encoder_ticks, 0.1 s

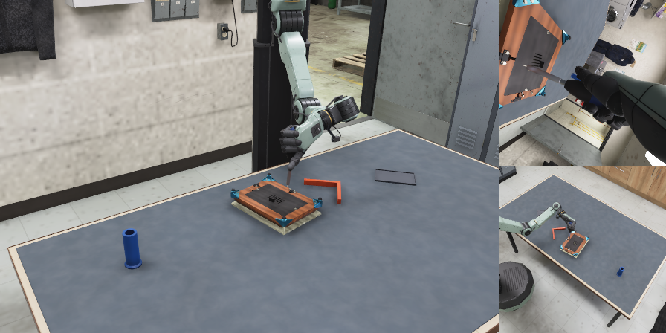R joints -12 39 78 -70 -92 -23, 714 -107 214, -32 -90 -30, 95 -29 -13, 0, tips 81 114 94, 28 40 88, 7 36 72, -16 36 60. Torso joints 537. Base. Camera 2132 -265 836, -90 5 -44, 5 100 1
1908,2486,2940,1248,1000,1787,0,81,114,94,28,40,88,7,36,72,-16,36,60,537,0,0,2048

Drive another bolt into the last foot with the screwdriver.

1933,2444,3037,1314,1076,1697,0,79,115,96,28,41,80,7,41,69,-16,39,58,537,0,0,2048
